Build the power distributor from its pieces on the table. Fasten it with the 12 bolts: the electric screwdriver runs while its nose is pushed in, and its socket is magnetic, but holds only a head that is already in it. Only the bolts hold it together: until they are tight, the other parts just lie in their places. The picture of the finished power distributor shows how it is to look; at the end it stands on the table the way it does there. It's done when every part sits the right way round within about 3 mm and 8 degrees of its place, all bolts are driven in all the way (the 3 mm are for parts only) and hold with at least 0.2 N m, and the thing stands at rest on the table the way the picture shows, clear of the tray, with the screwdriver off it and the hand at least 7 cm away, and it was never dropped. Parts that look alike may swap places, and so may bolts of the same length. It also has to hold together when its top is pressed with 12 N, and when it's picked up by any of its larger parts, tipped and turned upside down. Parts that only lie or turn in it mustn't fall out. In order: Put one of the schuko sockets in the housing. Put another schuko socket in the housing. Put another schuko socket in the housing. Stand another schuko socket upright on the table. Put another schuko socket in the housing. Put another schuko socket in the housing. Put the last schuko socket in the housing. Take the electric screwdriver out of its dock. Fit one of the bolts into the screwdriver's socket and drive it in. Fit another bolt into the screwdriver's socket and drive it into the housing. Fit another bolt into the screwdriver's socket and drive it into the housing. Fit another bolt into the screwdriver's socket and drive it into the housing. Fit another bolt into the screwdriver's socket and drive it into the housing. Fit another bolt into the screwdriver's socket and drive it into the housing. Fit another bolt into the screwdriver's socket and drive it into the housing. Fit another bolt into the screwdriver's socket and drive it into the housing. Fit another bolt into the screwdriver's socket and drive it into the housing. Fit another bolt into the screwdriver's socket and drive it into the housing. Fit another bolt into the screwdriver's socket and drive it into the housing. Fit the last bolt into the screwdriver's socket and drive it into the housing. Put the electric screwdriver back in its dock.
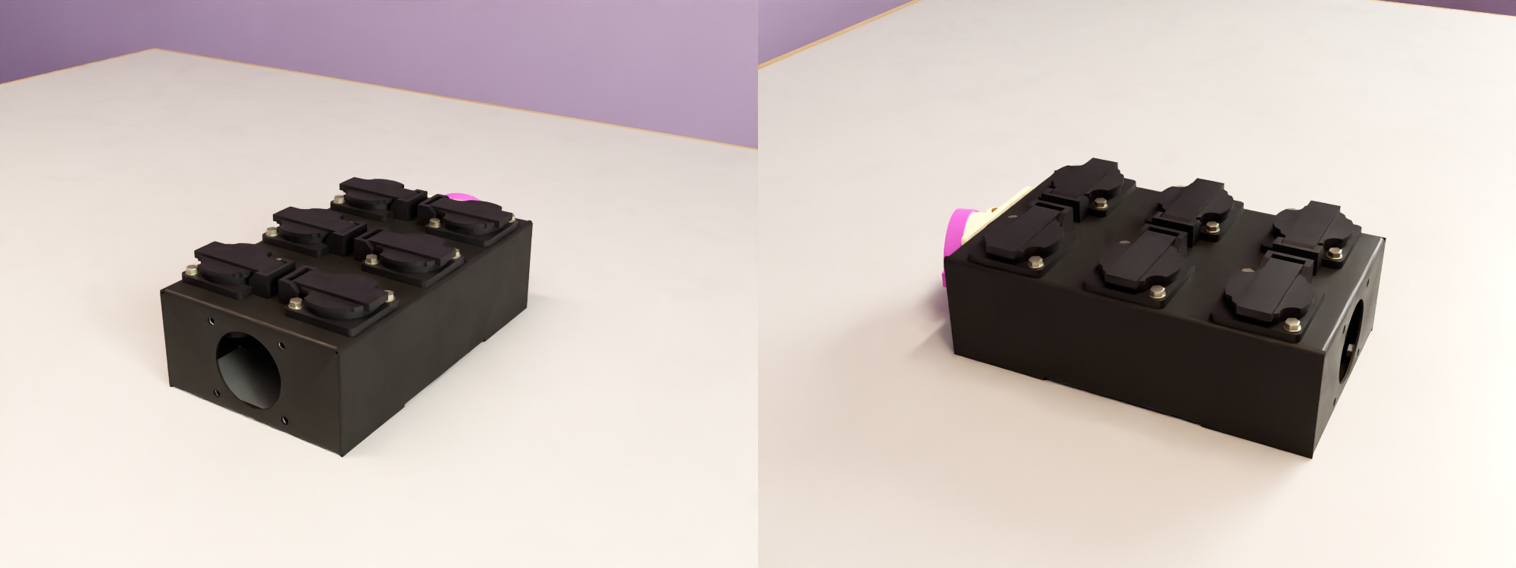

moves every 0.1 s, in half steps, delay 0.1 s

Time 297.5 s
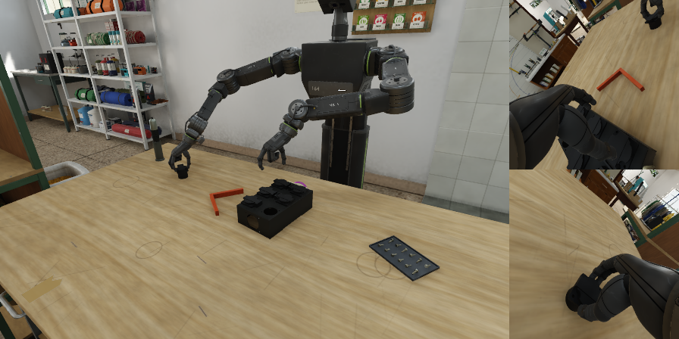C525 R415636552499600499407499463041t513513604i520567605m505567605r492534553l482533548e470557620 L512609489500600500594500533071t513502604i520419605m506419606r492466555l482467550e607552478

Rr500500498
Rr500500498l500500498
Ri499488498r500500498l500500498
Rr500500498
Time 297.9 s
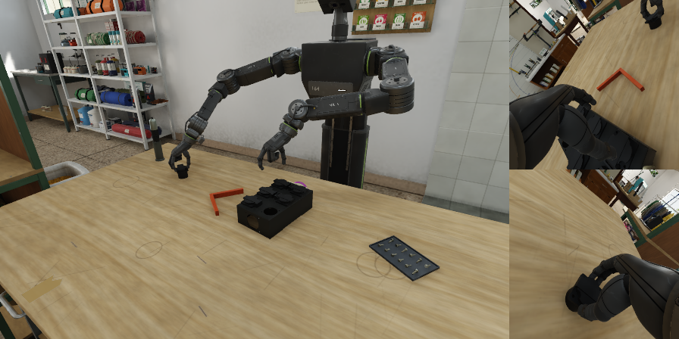C525 R415636552499600499407499463041t512513604i520566605m505566605r492534550l483533545e470557620 L512609489500600500594500533071t513502604i520419605m506419606r492466555l482467550e607552478

Rr500500498l500501498
Rr500501498
hold
Rl500501499
Rr500501499
hold
Rl500501500
Rr499501499
hold
Rt502521495
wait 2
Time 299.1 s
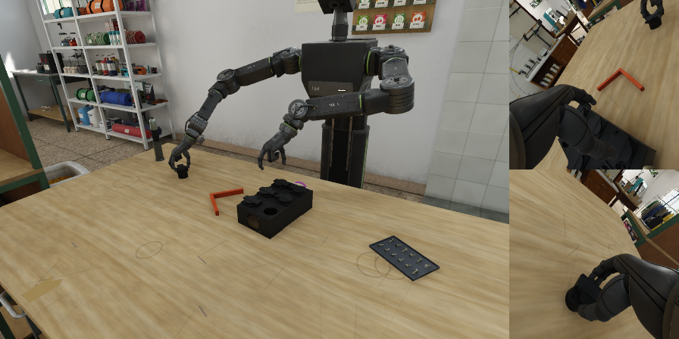C525 R415636552499600499407499463041t512513604i521566605m505566605r491536547l482535543e470557620 L512609489500600500594500533071t513502604i520419605m506419606r492466555l482467550e607552478

hold
Rt502521496
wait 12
Rt503521495
hold
hold
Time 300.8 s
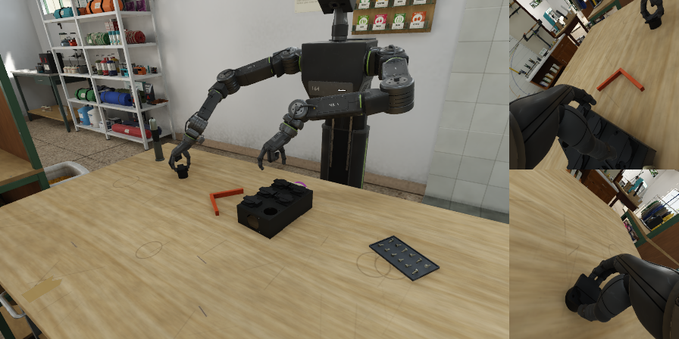C525 R415636552499600499407499463041t513513604i521566605m505566605r491536547l482535543e470557620 L512609489500600500594500533071t513502604i520419605m506419606r492466555l482467550e607552478

Rt502521496i498488498
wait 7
Rt501522495
hold
Rm500489497
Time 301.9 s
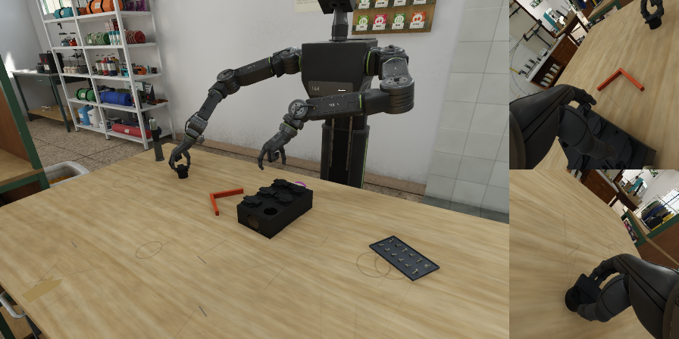C525 R415636552499600499407499463041t513513604i520566605m505566605r491536547l482535543e470557620 L512609489500600500594500533071t513502604i520419605m506419606r492466555l482467550e607552478

Rt501521496
hold
hold
Ri499489498
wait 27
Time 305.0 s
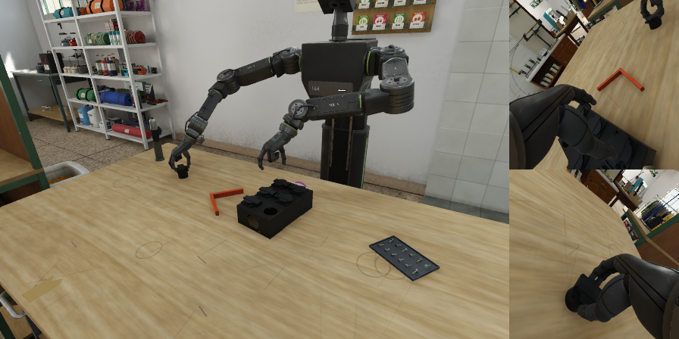C525 R415636552499600499407499463041t513512604i520566605m505565605r491536547l482535543e470557620 L512609489500600500594500533071t513502604i520419605m506419606r492466555l482467550e607552478

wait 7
R503494500 L508498497
R503476500 L526498484
R503452500 L548498468
R504426502 L579496448
R502414503t501522496 L601496435e598484481
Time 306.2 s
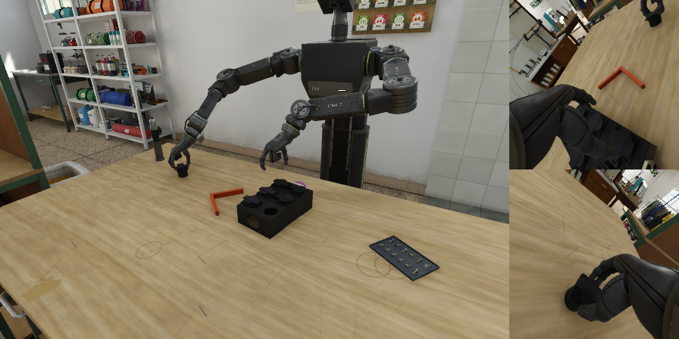C525 R415632552499600499407499463041t513512604i520566605m505565605r491536547l482535543e470554622 L516609486500600500594500533071t513502604i520419605m506419606r492466555l482467550e614551476

R502418503i499490499 L611498425
R501434502 L614500423
R501462502 L613500421
R502482499 L611498422e603476502
